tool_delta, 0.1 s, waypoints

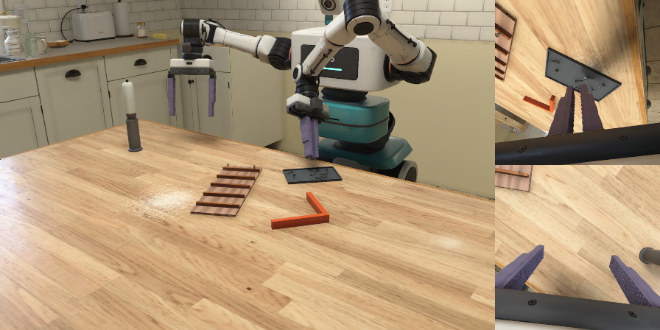R -191 387 1516, -5 97 -23, -97 0 23, 117. L 164 462 1298, -1 74 -67, 79 42 45, 11. Base. Camera 1275, -1 35 94, 100 3 0

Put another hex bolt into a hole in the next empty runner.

R500500500500501500500 L488514503499498532500 B500500500
